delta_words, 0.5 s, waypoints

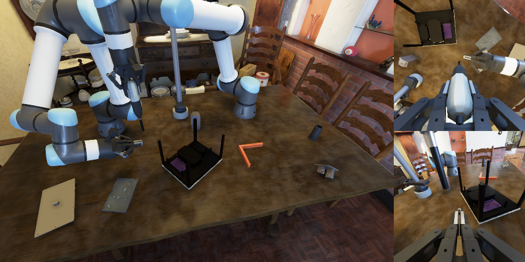R -264 544 543, 80 32 51, 50 14 -86, 2. L -234 306 581, -1 100 1, -74 0 -67, 32. Camera 1446, 0 66 76, 100 0 0

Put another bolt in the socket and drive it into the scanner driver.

R right 12 up 16 away 22 tipaway 2 ccw 10 tipright 15 close 2 L up 2 close 10
